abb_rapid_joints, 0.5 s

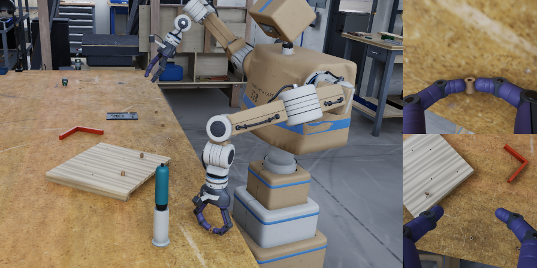R joints 154 49 -117 124 -76 12 -108, 426 -320 1051, 53 0 -85, 0 -100 0, 70, tips 0 -44 146, 0 43 147. L joints 105 37 -124 85 -64 10 -103, 452 342 764, 3 1 -100, 48 -88 1, 9, tips 0 14 130, 0 -12 130. Torso joints 399. Base. Camera 917 1258 1440, -39 -85 -35, -92 40 5
T_ROB_R: MoveAbsJ [153.6,49.5,-116.9,123.9,-76.1,12.4,-108.3], vmax, fine, tool0;
T_ROB_R: g_MoveTo 70.0;
T_ROB_R: Set_thumb [0.0,-43.8,145.6];
T_ROB_R: Set_index [0.0,42.8,146.9];
T_ROB_L: MoveAbsJ [105.3,36.8,-123.8,85.1,-63.5,10.3,-103.4], vmax, fine, tool0;
T_ROB_L: g_MoveTo 9.5;
T_ROB_L: Set_thumb [0.0,13.8,130.4];
T_ROB_L: Set_index [0.0,-12.3,130.1];
Set_torso [398.7];
Set_base [0.0,0.0,0.0];

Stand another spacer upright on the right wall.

T_ROB_R: MoveAbsJ [153.1,49.6,-117.0,124.2,-75.9,12.0,-108.1], vmax, fine, tool0;
T_ROB_R: g_MoveTo 70.3;
T_ROB_R: Set_index [0.0,43.2,147.2];
T_ROB_L: MoveAbsJ [103.4,46.1,-121.3,109.8,-59.3,-23.9,-99.6], vmax, fine, tool0;
T_ROB_L: g_MoveTo 6.7;
T_ROB_L: Set_thumb [0.0,12.9,130.0];
T_ROB_L: Set_index [0.0,-10.4,129.4];
Set_torso [400.4];
